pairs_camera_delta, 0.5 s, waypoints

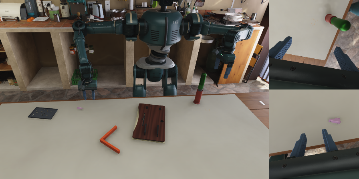R -291 54 1171, -2 84 55, -99 4 -10, 40. L 512 -107 1079, -2 84 55, -9 -55 83, 108. Base. Camera 1543, 2 -83 -55

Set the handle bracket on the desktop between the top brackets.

R: position x=-70 y=-1 z=-1 rotation rx=-0.2 ry=+11.9 rz=+7.9 | L: position x=+0 y=+0 z=+0 | base forward=+0 left=+0 turn_left=+0.0
